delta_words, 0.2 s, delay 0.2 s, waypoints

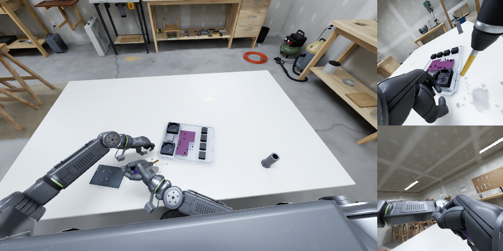R -232 485 152, -97 24 5, -10 -56 82, 0, tips 30 55 86, 17 32 58, 5 29 59, -7 24 58, -17 23 57. L -201 630 292, 16 98 -11, -83 7 -55, 3, tips 14 -28 90, 15 -51 92, 6 -36 62, -8 -34 55, -18 -33 50. Base. Head -6 54. Camera 1454, 0 81 59, 100 0 0

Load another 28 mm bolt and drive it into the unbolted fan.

R right 22 up 30 away 77 tipnear 13 cw 15 tipleft 8t499503498i499506488m499509483r499511487l499511481 L right 22 up 7 away 16 tipaway 6 ccw 7 tipleft 1 close 1t500500500i500500500m500500499r500501499l500500500 B500500500 E499504
